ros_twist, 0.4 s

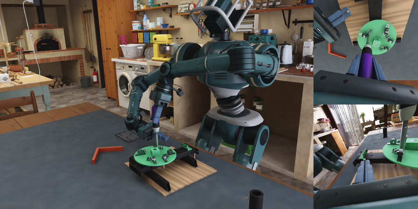R 363 -70 94, -25 95 -19, 97 25 0, 2. L 462 -16 225, 32 -14 -94, 41 91 0, 29. Base. Camera 1094 800 584, -60 -75 -28, -77 63 -5

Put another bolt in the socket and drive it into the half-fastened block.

right_twist: {linear: {x: 0.000, y: 0.000, z: 0.000}, angular: {x: 0.00, y: 0.00, z: 0.00}}
right_gripper: {position: 0.000}
left_twist: {linear: {x: 0.001, y: 0.000, z: 0.035}, angular: {x: 0.00, y: 0.00, z: 0.00}}
left_gripper: {position: 0.000}
cmd_vel: {linear: {x: 0.000, y: 0.000}, angular: {z: 0.000}}
